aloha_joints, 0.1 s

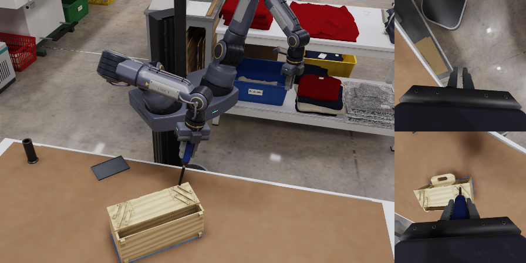R joints 37 42 61 93 -64 89 52, 481 -276 301, -3 -21 -98, 23 95 -21, 30. L joints -8 3 -23 116 -21 58 11, 345 330 312, 0 -1 -100, -26 97 -1, 11. Torso joints 593. Base. Camera 1339 -799 1186, -66 43 -62, 54 84 2
[-0.138, 0.055, -0.398, 2.027, -0.370, 1.005, 0.196, 0.10, 0.643, 0.736, 1.061, 1.619, -1.124, 1.552, 0.901, 0.27, 0.593, 0.000, 0.000, 0.000]

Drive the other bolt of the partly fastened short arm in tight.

[-0.138, 0.055, -0.398, 2.027, -0.370, 1.005, 0.196, 0.10, 0.646, 0.736, 1.060, 1.621, -1.125, 1.549, 0.901, 0.00, 0.593, 0.000, 0.000, 0.000]
